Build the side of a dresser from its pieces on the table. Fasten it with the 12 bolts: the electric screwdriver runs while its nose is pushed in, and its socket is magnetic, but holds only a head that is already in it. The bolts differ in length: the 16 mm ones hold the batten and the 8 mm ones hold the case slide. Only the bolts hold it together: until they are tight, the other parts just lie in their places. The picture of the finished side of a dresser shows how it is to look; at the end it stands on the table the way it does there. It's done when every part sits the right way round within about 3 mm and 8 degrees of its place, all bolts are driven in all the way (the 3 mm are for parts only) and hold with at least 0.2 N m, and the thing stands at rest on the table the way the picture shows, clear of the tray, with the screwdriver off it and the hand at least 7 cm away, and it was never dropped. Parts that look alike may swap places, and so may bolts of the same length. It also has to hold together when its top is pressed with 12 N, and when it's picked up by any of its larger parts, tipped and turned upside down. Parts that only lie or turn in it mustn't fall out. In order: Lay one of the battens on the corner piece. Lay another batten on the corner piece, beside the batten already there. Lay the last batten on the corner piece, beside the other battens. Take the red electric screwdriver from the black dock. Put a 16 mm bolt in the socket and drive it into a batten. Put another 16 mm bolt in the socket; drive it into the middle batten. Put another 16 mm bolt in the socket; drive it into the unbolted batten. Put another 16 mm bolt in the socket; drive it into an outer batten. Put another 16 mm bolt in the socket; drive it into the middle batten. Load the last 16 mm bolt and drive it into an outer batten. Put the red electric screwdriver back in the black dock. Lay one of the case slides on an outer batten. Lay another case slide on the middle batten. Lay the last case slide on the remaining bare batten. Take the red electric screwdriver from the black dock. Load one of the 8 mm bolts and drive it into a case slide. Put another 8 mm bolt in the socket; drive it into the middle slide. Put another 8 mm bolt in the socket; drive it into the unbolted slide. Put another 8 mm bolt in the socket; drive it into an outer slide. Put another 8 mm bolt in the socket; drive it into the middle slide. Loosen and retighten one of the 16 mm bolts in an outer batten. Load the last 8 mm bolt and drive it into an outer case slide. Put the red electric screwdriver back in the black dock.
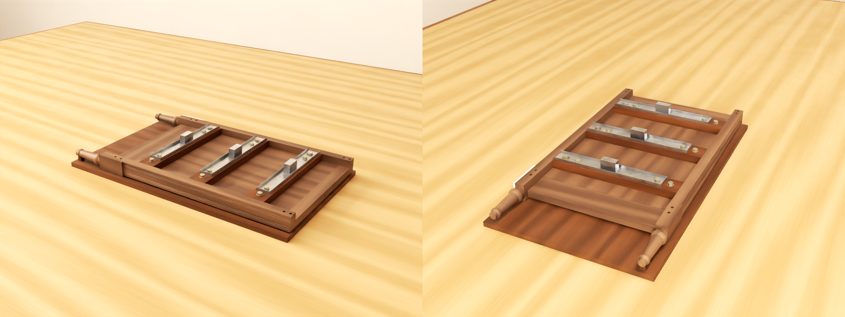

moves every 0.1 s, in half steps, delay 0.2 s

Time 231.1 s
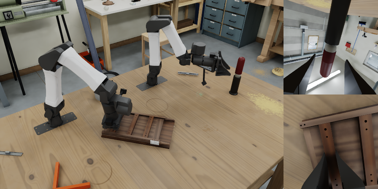C535 R466690468506597524597500477021 L615662533597503476524500597066

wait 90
L503498500
L507498498
L513496496500500500495
L521496493
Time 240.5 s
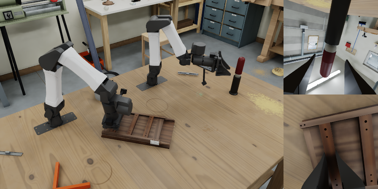C535 R466690468505597523597501477021 L615662533597503476524500597066

L530496490500500500494
L537496488
L538498487500500500496
L537502488
